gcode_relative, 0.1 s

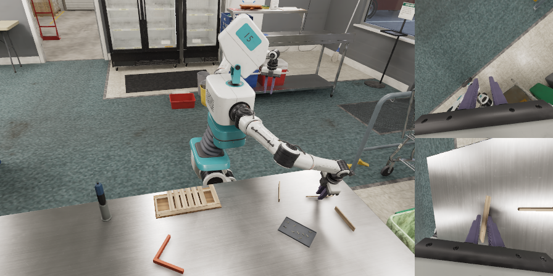R 418 -472 21, 6 30 -95, -17 -94 -31, 19. L 431 300 263, 0 0 -100, 85 -53 0, 32. Base. Camera -414 -1330 1035, 21 81 -55, 97 -23 3

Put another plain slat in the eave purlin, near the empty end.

T1 G91 G1 X-0.3 Y-1.2 Z0.5 A-0.2 B0.1 C0.0 S24.9
